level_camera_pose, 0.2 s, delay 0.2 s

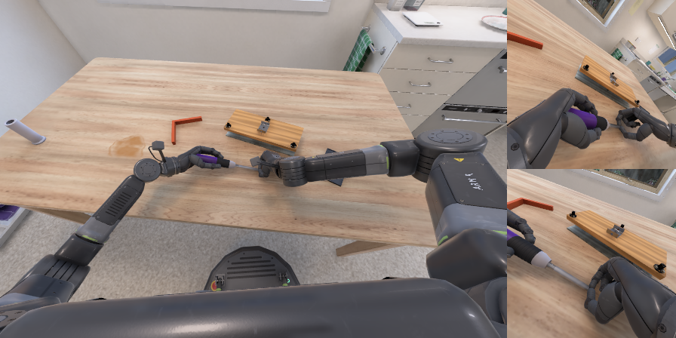R 26 561 347, -37 93 2, 3 -1 100, 0, tips 18 38 106, 19 51 108, 7 44 65, -10 41 58, -21 41 53. L -123 507 351, 94 34 -10, -4 -18 -98, 23, tips 15 -26 124, 23 -63 125, 6 -64 125, -10 -43 56, -22 -42 51. Base. Head -3 53. Camera 558, 0 85 53, 100 -1 0
R507640337463593502503499600000t500500500i500500500m500500500r500500500l500500500 L469627338594534490496482402023t500500500i500500500m500500500r500500500l500500500 B500500500 E500500

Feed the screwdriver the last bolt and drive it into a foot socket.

R509640337463593502503499600000t500503499i500498499m500500503r500500502l500499502 L469627338593534489496482402008t502475492i498513495m500509496l501501501
